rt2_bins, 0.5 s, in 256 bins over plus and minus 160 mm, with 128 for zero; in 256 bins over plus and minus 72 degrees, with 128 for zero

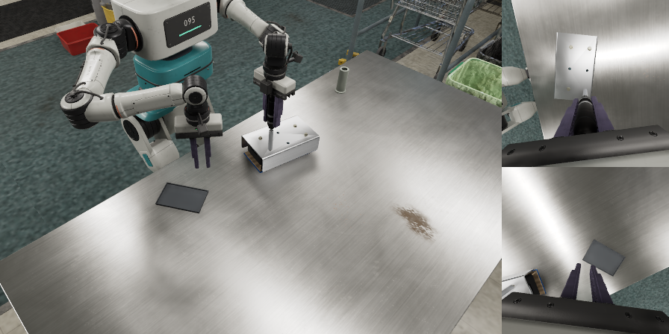R 459 -270 912, 0 0 -100, -68 -74 0, 22. L 524 -18 961, 0 0 -100, 100 -8 0, 30. Base. Camera 1125 -831 1745, -46 54 -70, 76 65 1

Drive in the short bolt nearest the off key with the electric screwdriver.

0 128 128 128 128 128 128 210 128 171 153 128 128 135 227 128 128 128
